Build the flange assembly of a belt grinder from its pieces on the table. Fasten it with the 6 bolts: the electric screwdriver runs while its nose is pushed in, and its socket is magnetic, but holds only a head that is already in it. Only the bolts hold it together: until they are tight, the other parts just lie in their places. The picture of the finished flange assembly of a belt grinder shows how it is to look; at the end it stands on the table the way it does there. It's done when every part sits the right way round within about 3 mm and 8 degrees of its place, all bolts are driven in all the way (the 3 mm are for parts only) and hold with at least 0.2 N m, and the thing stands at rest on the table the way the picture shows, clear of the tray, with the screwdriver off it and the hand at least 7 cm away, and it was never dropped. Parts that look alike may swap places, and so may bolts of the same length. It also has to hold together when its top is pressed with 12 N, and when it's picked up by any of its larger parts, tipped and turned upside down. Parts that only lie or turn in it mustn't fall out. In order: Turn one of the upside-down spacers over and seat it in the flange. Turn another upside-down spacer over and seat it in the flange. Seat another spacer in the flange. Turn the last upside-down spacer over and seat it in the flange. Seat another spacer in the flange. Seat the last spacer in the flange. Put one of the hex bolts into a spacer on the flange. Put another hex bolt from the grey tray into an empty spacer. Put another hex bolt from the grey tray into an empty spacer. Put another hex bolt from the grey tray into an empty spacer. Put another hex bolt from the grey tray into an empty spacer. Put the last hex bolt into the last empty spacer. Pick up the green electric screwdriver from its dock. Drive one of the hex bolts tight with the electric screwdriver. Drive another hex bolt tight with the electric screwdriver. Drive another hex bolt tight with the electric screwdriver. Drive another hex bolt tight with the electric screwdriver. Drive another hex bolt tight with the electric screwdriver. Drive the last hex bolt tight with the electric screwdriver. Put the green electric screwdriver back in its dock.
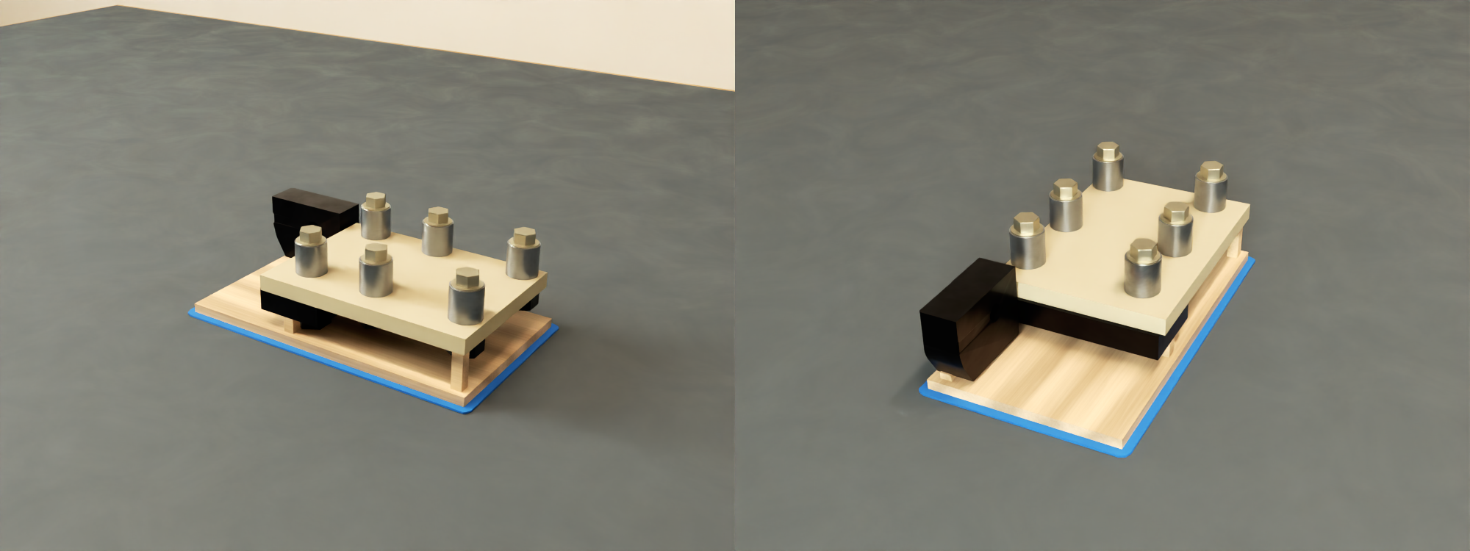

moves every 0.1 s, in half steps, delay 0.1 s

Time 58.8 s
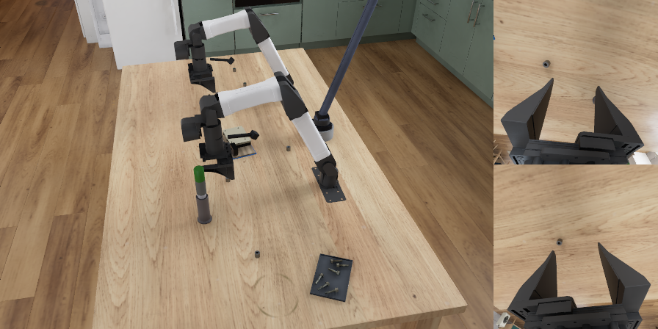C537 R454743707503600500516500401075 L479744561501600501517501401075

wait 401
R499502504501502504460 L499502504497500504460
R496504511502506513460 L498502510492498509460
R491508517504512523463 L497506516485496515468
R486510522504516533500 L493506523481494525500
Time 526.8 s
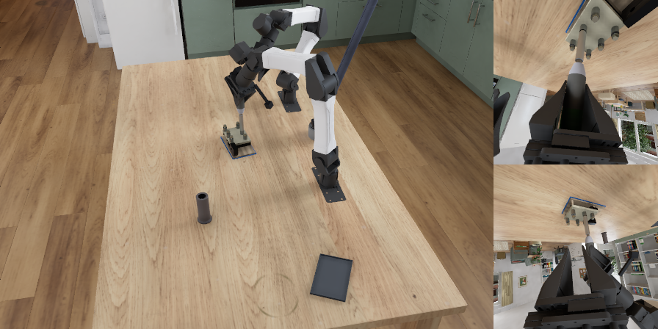C537 R500721679459568439581497442023 L485726646458578546428502431032

hold
hold
hold
hold
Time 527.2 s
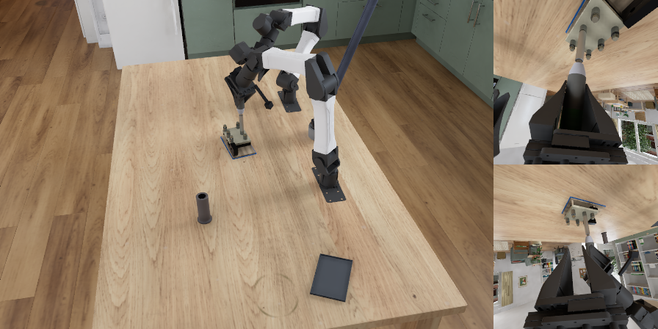C537 R500721679459568439581497442023 L485726646458578546428502431032

hold
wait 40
L553592449
L545574458471500472500
L537552468478500479500
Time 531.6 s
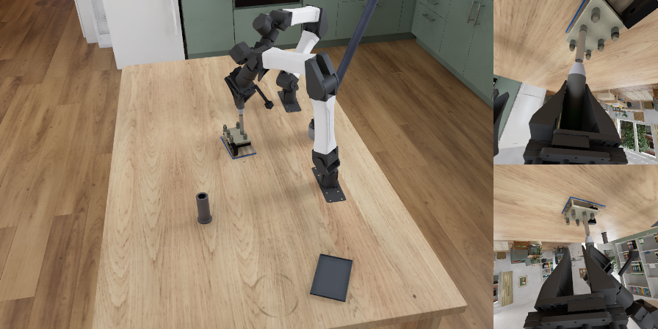C537 R500721679459568439581497442023 L485726646458578546428502430032

L527532475485500485500
L518512483491500492500
L509490494498500500500
L501472504505500507500
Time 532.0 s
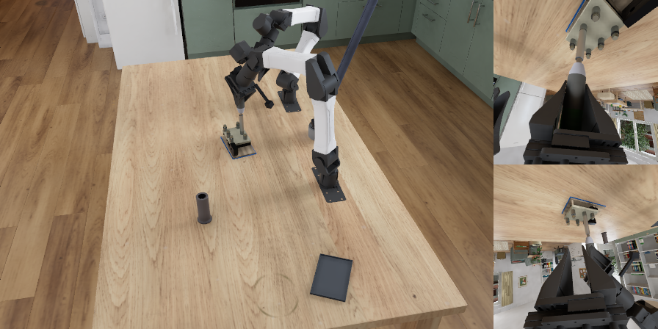C537 R500721679459568439581497442023 L485724646457577546428502430032

L494464509506500509500
L489460514508500510500
L487456514510500510500
L488452512
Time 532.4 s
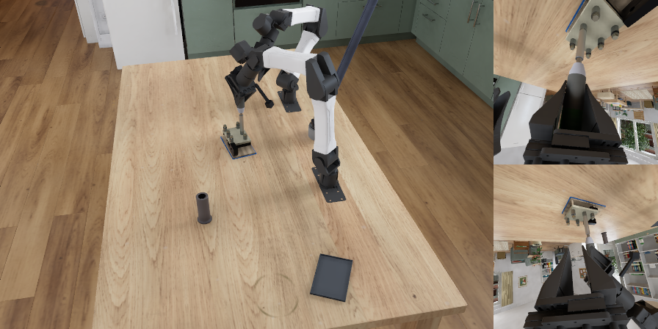C537 R500721679459568439581497442023 L485724646456577546428501430032

L489450512
L489450512508500510500
L490456508
L491464506507500507500
